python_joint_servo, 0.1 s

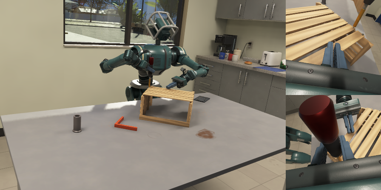R joints 46 72 -22 90 -44 94 -64, 418 -323 273, 3 87 -49, 100 -3 1, 29. L joints 76 6 -82 73 -59 35 -51, 487 -215 168, -3 -93 -37, -100 3 -1, 4. Torso joints 295. Base. Camera 1801 -1319 589, -79 54 -28, 54 84 8
right.servo_j([0.803, 1.259, -0.386, 1.577, -0.763, 1.639, -1.122])
right.gripper.move(0.029)
left.servo_j([1.330, 0.109, -1.428, 1.274, -1.034, 0.610, -0.884])
left.gripper.move(0.004)
torso.move(0.295)
base.move(0.000, 0.000, 0.000)

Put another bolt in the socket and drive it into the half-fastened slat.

right.servo_j([0.814, 1.252, -0.390, 1.573, -0.762, 1.646, -1.109])
right.gripper.move(0.000)
left.servo_j([1.330, 0.109, -1.429, 1.275, -1.035, 0.609, -0.883])
left.gripper.move(0.007)
